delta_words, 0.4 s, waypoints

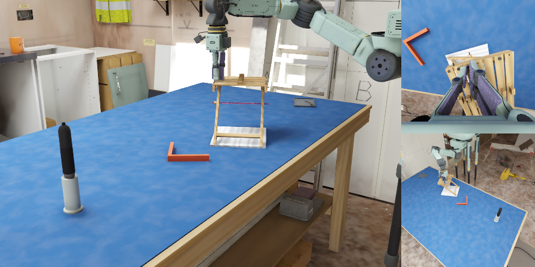R 56 302 1561, 0 100 -1, 41 1 91, 5. Base. Camera 529, 0 32 95, 100 1 0

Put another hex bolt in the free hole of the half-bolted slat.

R down 2 away 1 open 15 B500500500
